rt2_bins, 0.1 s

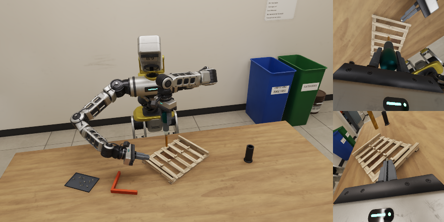R 452 -92 85, 1 93 -37, 99 -5 -10, 2. L 446 18 297, 0 0 -100, -84 -55 0, 37. Base. Camera 1445 -112 931, -86 12 -50, 15 99 -4

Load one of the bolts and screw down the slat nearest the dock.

0 126 146 129 138 123 128 255 128 128 128 128 128 128 192 128 128 128
